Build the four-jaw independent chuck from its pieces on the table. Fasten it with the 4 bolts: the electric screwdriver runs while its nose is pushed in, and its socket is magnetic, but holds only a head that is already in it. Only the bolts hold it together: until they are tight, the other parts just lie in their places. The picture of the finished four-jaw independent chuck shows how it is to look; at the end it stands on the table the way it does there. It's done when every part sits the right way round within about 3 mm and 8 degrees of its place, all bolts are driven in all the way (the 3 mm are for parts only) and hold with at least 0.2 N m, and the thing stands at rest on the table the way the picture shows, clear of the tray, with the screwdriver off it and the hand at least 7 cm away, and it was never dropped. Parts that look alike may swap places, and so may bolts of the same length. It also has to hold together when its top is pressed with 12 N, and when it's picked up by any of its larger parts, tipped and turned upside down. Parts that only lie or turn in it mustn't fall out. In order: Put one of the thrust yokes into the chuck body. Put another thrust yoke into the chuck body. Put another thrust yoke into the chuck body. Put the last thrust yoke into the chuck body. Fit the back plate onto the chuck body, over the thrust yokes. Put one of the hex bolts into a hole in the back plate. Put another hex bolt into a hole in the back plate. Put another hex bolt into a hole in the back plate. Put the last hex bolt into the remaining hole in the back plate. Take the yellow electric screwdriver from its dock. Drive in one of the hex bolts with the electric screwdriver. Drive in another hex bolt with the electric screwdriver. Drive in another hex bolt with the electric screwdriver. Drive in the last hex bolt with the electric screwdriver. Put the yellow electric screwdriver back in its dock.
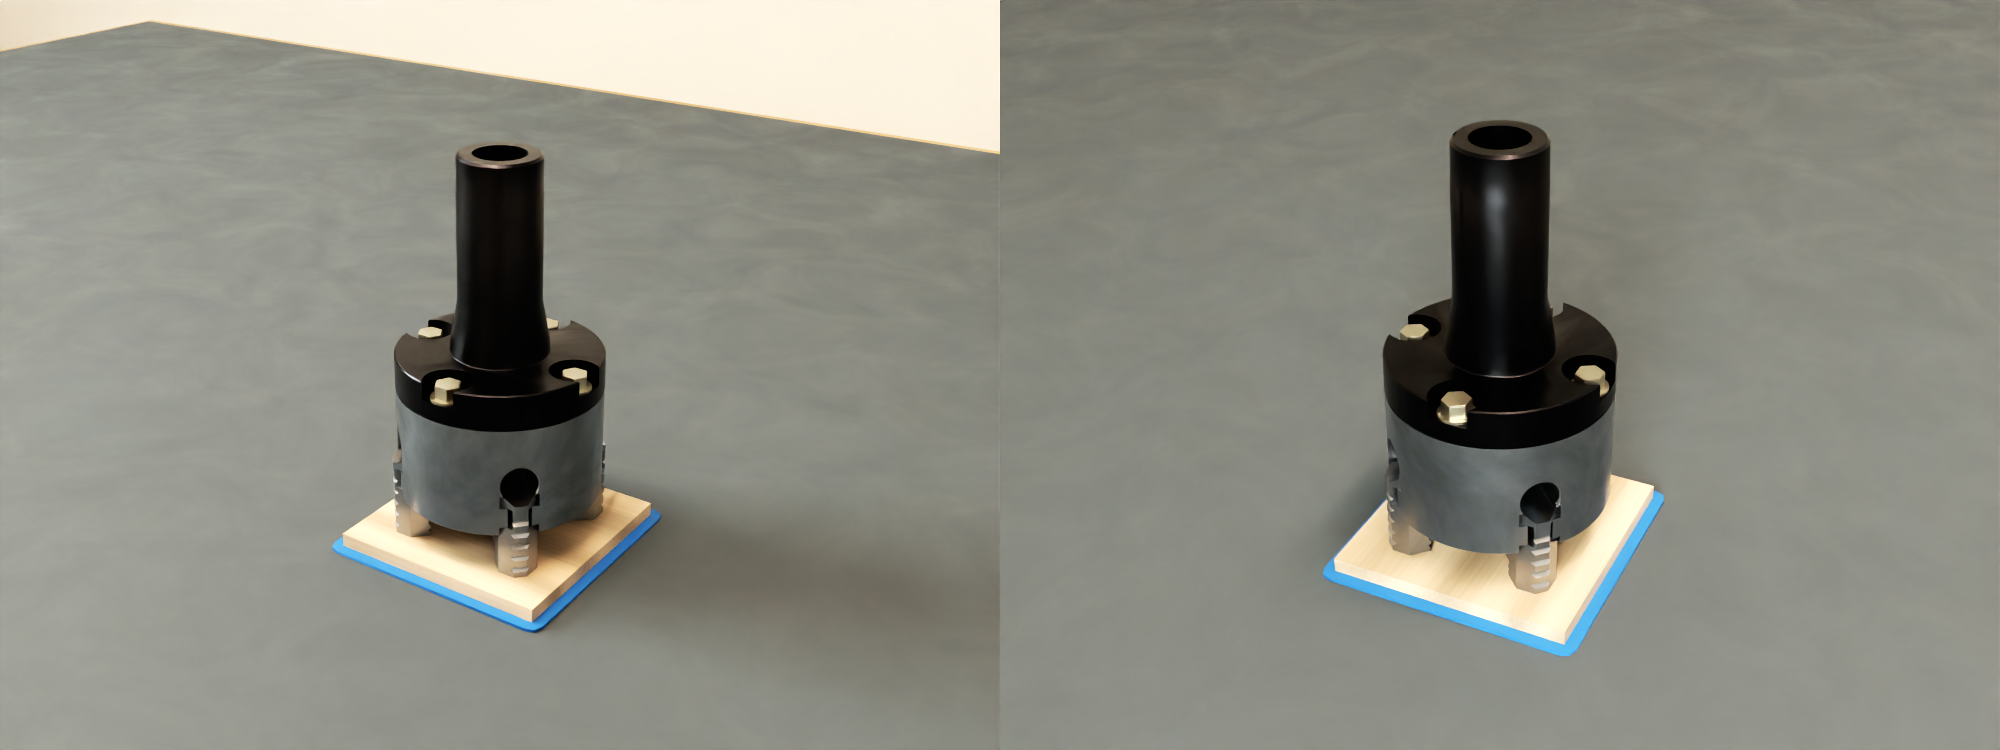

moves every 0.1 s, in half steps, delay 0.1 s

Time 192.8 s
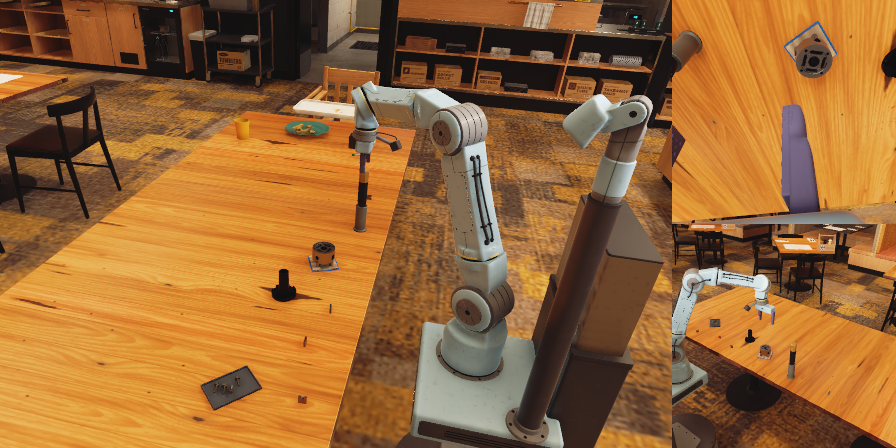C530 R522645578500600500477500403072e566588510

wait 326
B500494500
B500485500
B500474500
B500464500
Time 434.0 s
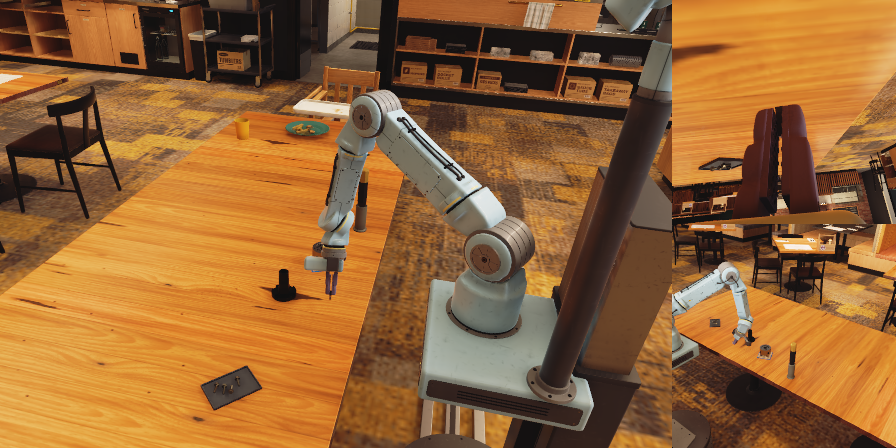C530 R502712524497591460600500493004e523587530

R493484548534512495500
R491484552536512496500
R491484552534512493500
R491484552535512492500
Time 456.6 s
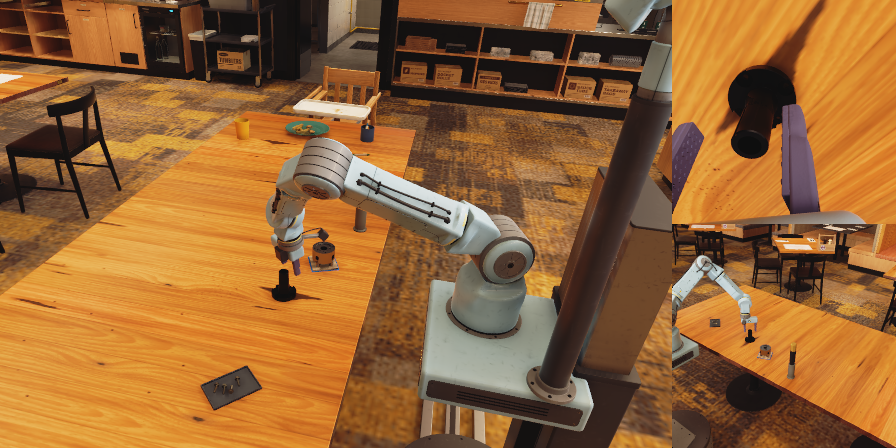C530 R478702530514599510559500419058e494597468

R495502492502530501500
R493502489500536500500
R493500489500538500500
R493498491500538500500
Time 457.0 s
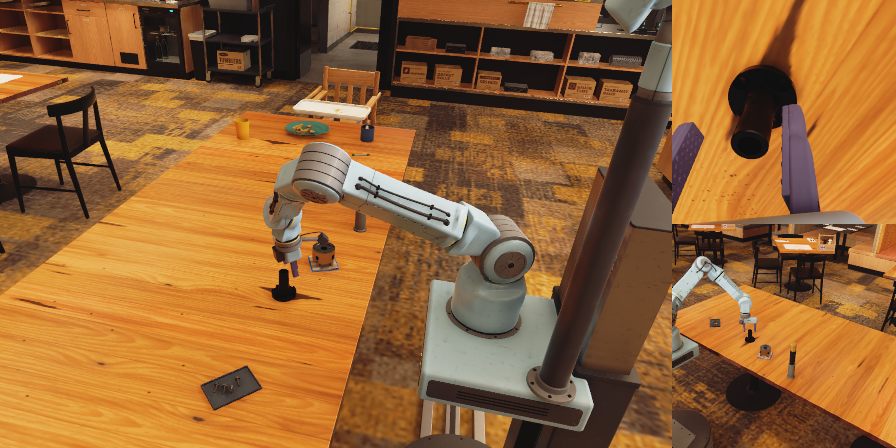C530 R477702528516599507541500409058e494599467

R493500491500538500500
R493502491500532500500
R494502493500522500500
R497500497500514500500
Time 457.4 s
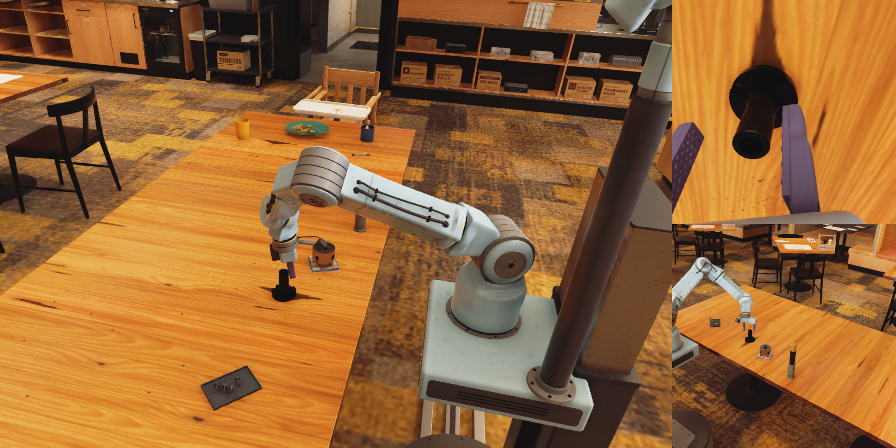C530 R476702526517599503514501401058e493601466

hold
hold
hold
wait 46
R498500499500500500486
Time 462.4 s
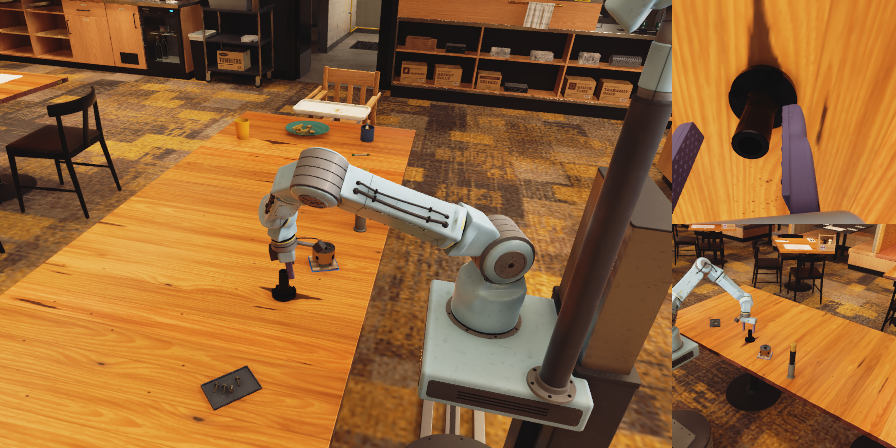C530 R475702526517599502508501400058e493601467

R496506500
R492514504
R486526508
R482536508
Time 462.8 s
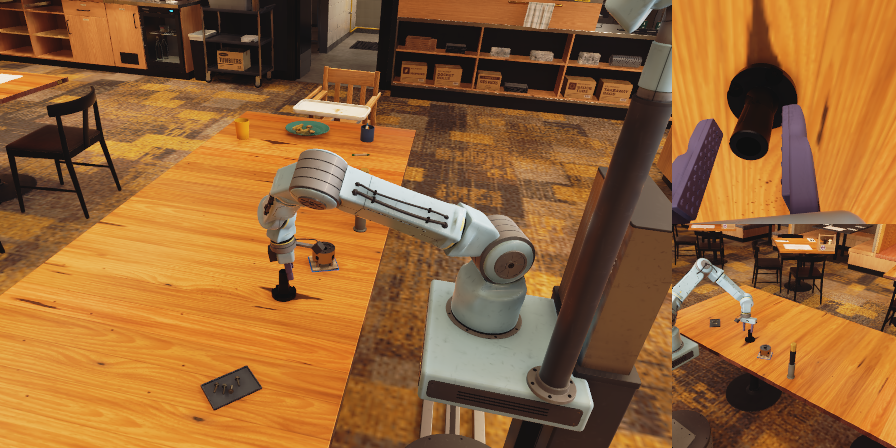C530 R474703526517599502508501400043e492602467

R482538508
R483532506500500500500
R486522503
R492514504
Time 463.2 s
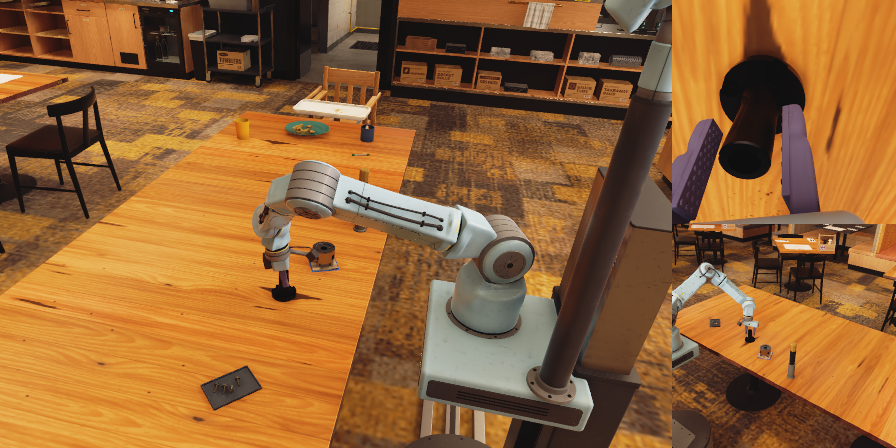C530 R470711528517599502508500400044e490610470

R498506506
R500500506
hold
hold
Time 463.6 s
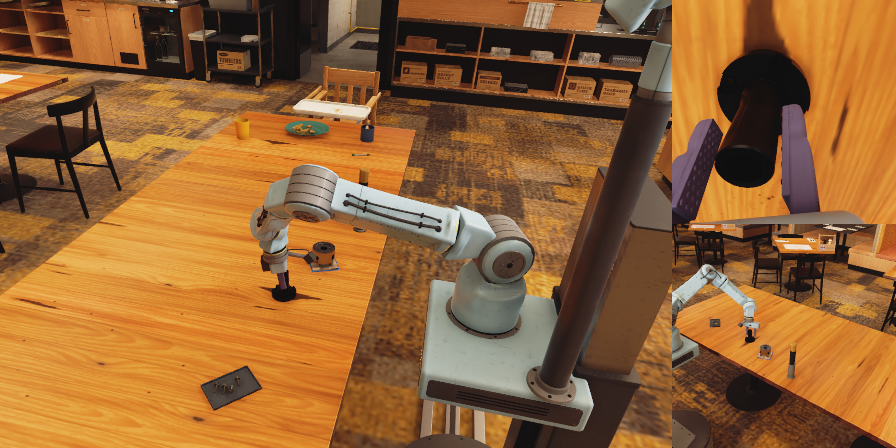C530 R469713529517599502508500400044e489611471

R500500500500500500460
R500500500500500500460
R500500500500500500460
R500500500500500500470
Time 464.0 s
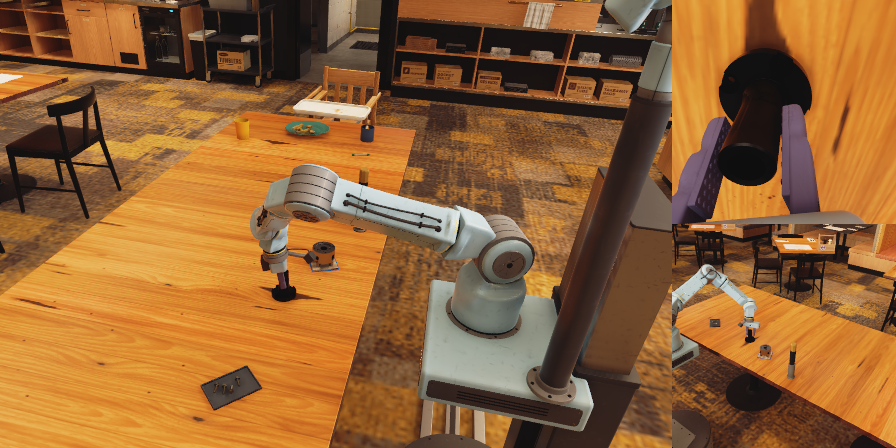C530 R469712529517599502508501400030e489611471

hold
hold
hold
hold
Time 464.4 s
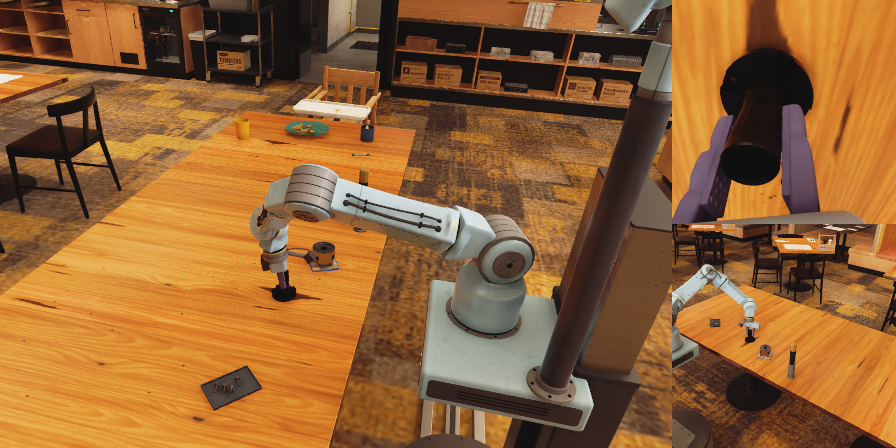C530 R469712529517599502508501400029e489612471

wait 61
R501494498500498500500
R501486498500496500500
R501470503500492500500
R502452505500488500500
R507440515500484500500
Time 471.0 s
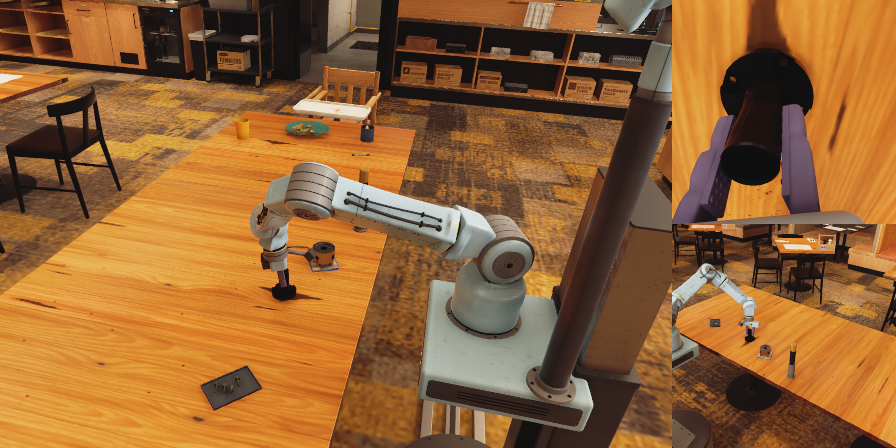C530 R470710529517599502512500401029e490609471

R513430528502480501500
R519432546502476501500
R523436560500474500500
R525452571500474500500e516468550
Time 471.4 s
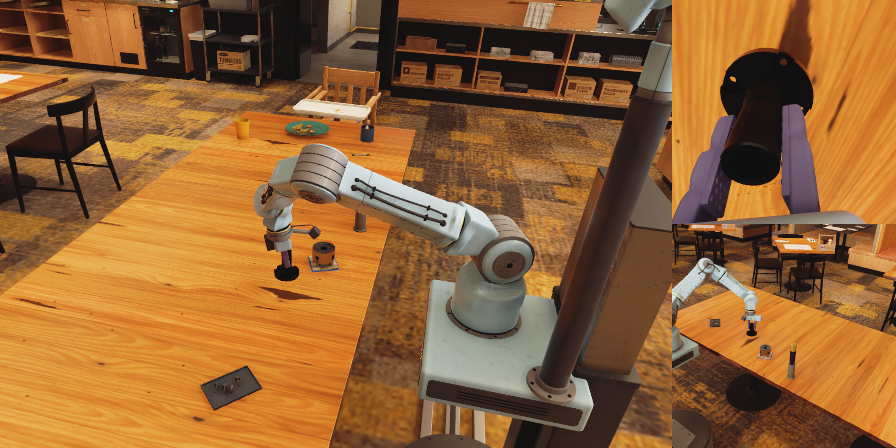C530 R472696535516599505527501404029e493600472

R527468582500472500500
R533482589500472500500
R534492592502474501500
R534496592501474503500
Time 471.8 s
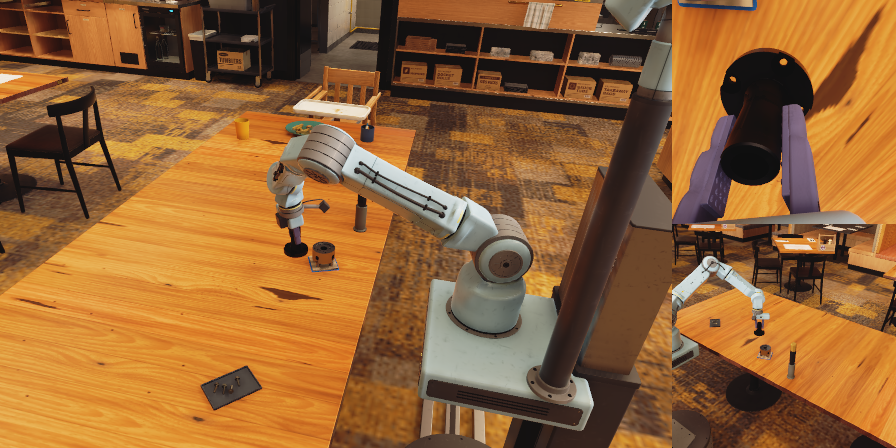C530 R479689553515599508547500412029e496596485

R533496591499474502500
R533502591500474500500
R532508586502474501500
R528514574502476501500
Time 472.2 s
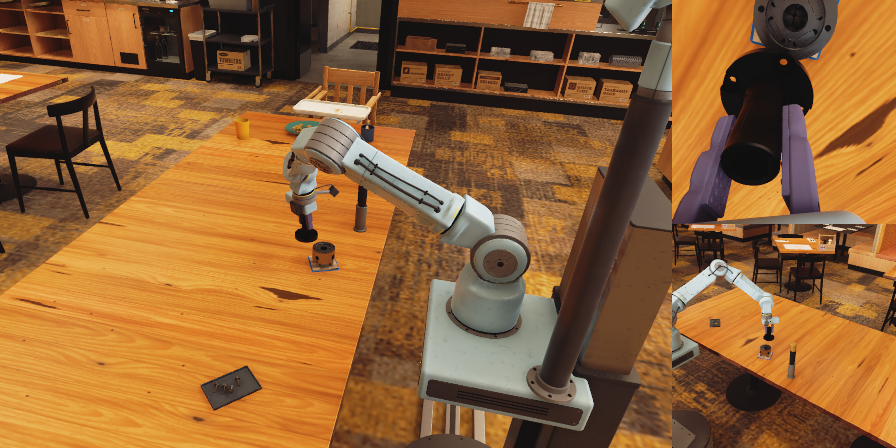C530 R486689573513599510563500423029e499598500

R524514562502482501500
R518512545500488500500
R511506528500492500500
R504502512
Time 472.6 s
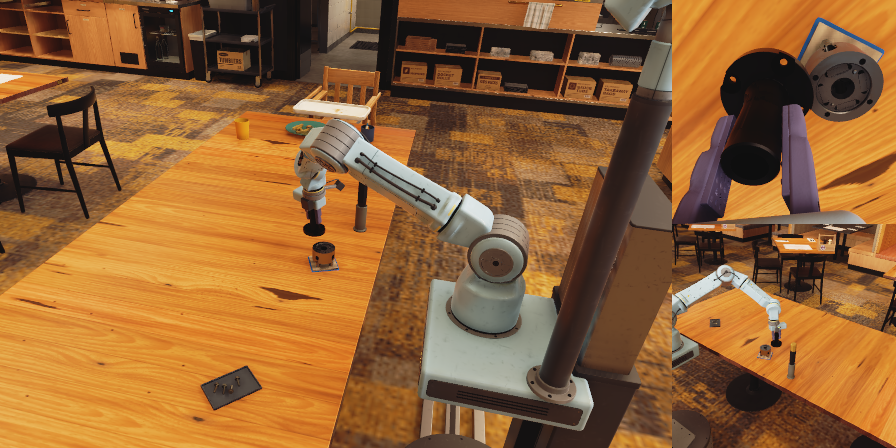C530 R491693587512599512574500433029e502602512

hold
hold
hold
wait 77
R503496499
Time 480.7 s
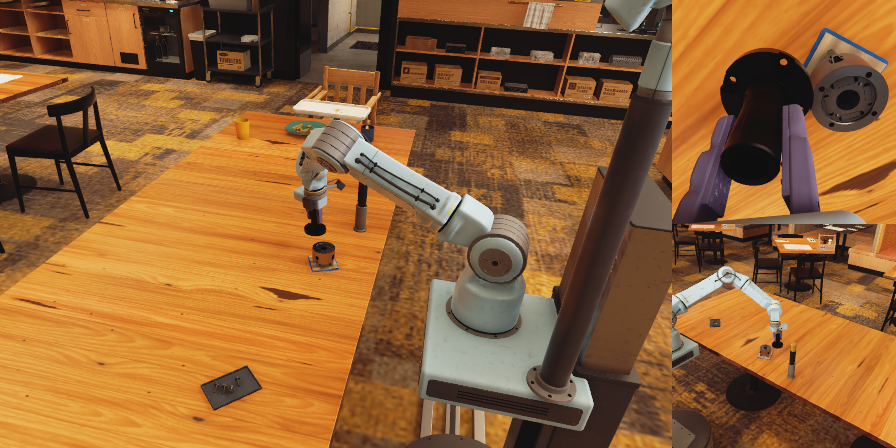C530 R492694589511599513575500434029e502603513

R505496493501500503500
R506496483503500503500
R512498468506500507500
R517498455507498509500e504458467
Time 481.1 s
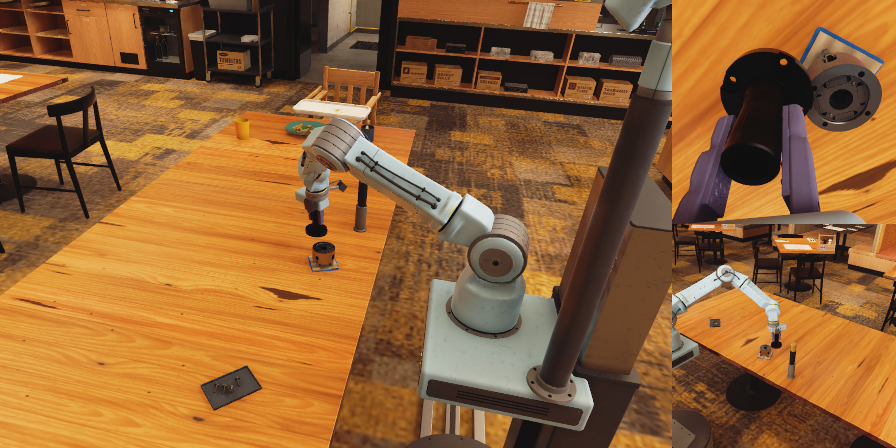C530 R493694586510599514575502434029e502602512

R522500451508498507500
R521502450506500507500
R518504458
R514504469503500503500
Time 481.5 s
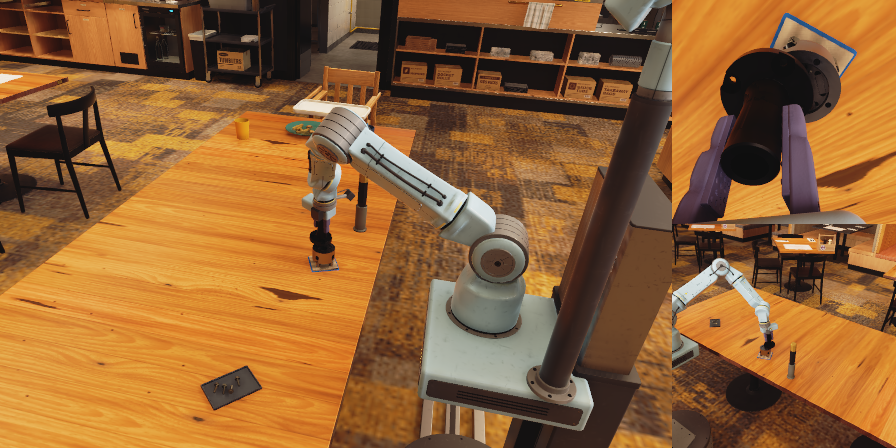C530 R497695576504598519575509435029e503593505

R508504479
R505502487
R502502494
R501502498
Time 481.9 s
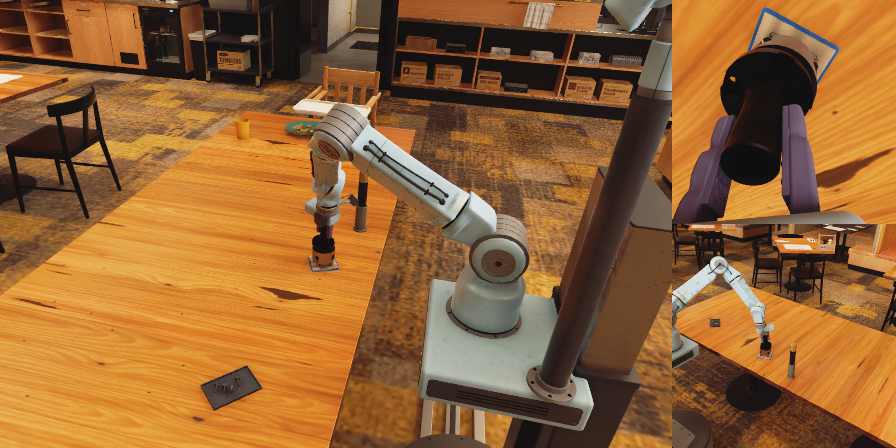C530 R499696572503598520575511435029e504591502

R501504498
R499502497
R501500498
R503498499
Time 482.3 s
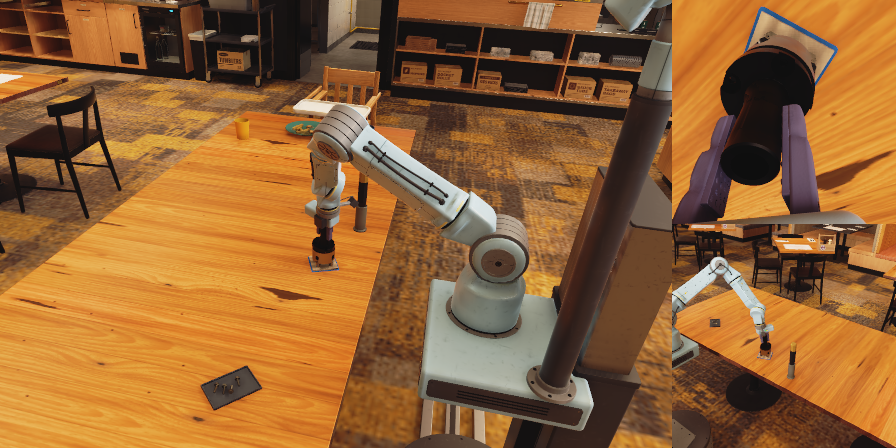C530 R499698572503598520575511435029e503591503

R503498497
R503498497
R503498497
hold
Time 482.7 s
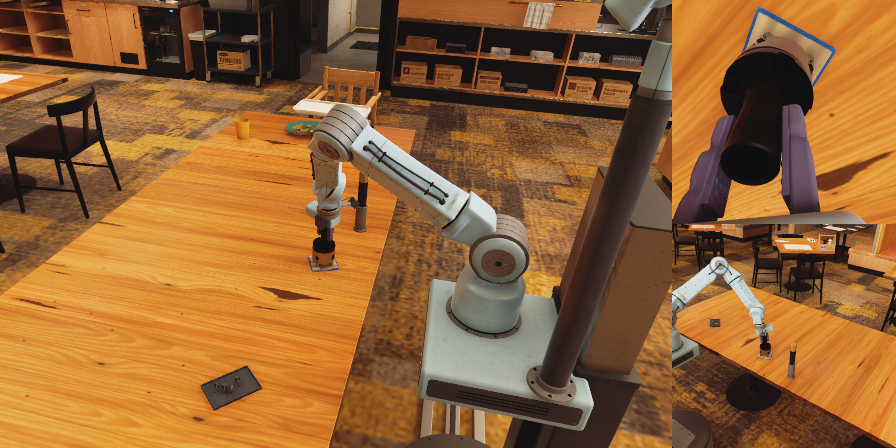C530 R500698571503598520575511435029e503591503

R503498497498500499500
R503498497497500497500
R503500497496500494500
R503500499495500492500
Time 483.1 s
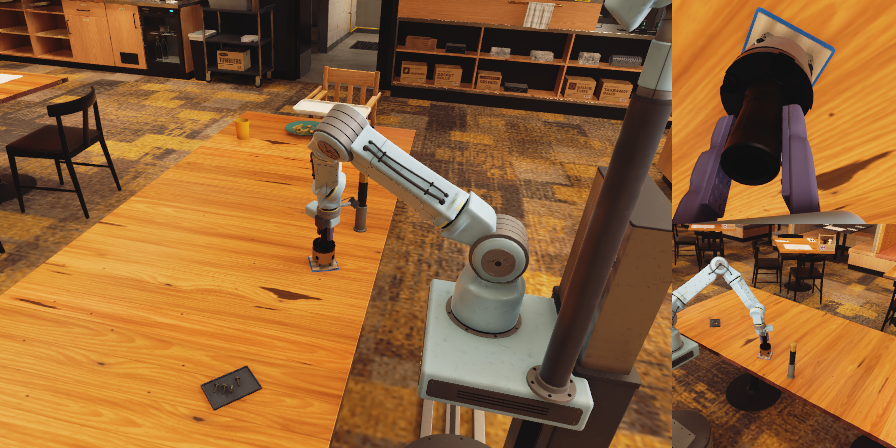C530 R500698571503598519575510435029e503591503

R503500499493500491500
R500500500493500491500
R500500500494500493500
R499502502496500494500
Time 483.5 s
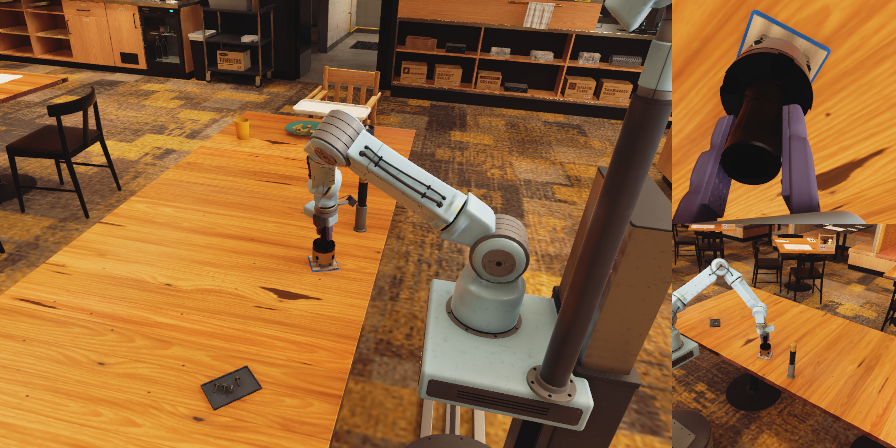C530 R499698572509599515575503434029e502594502

R499502502497500497500
R497504501
hold
hold
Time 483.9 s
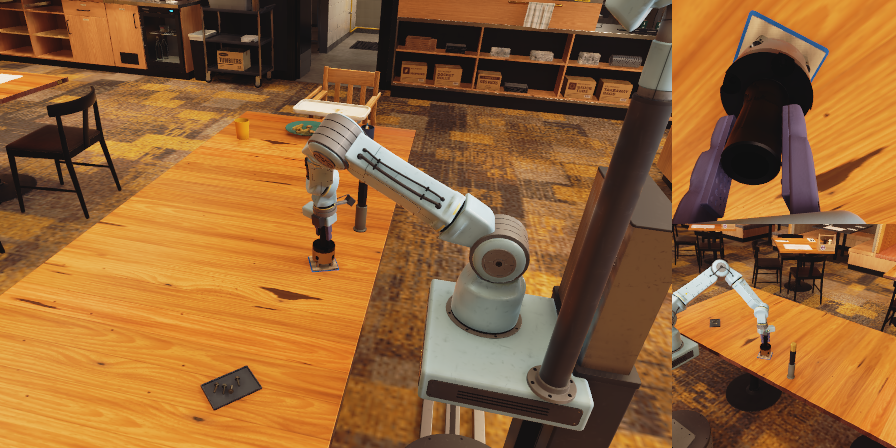C530 R499698572511599513575500434029e501596503

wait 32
R500504500500500500521
R500502500
R500498500
R503496499
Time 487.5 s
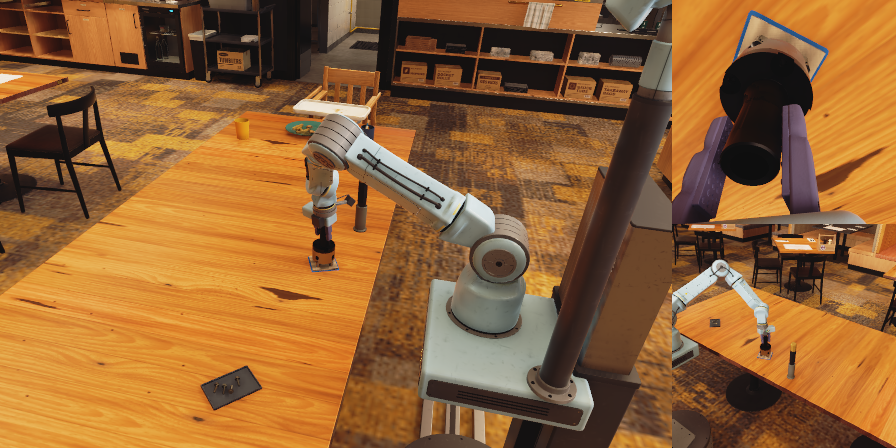C530 R499698572511599513575500434041e501596503

R504498495
R504500495501504498500
R501502496501508496500
R498506495505516493500
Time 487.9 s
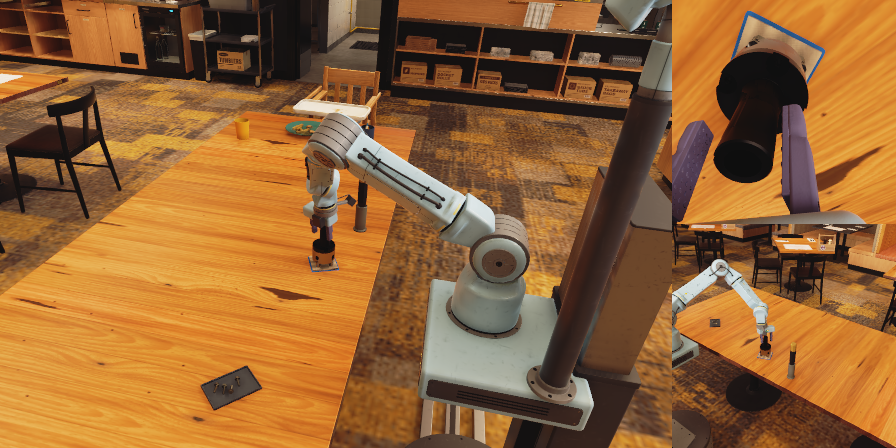C530 R500698571512598513574500433051e501596502

R496510492506524489500
R495510492507528488500
R494510493507530486500
R494510493506530485500
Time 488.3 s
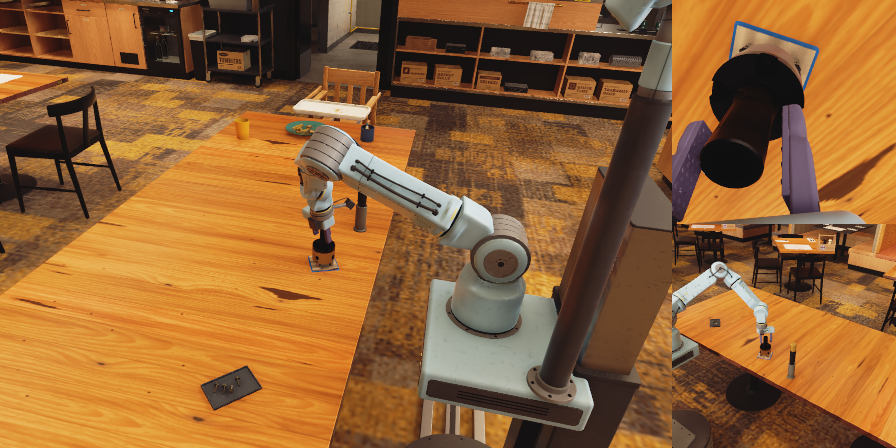C530 R499700570520597514563498422050e496602497

R492510493506530485500
R494508493504530484500
R492508493503528486500
R494508498502522488500
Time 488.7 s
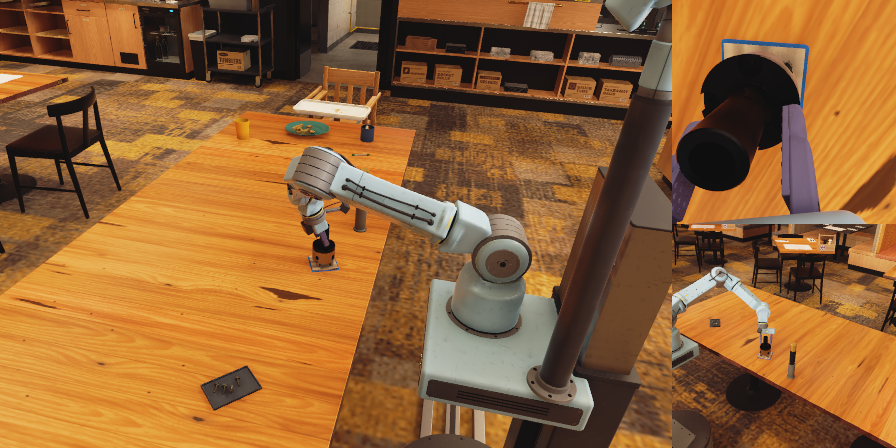C530 R498702568534593512542496410050e492612493

R496506499501516492500
R498508499500510496500
R498510499
R498510499
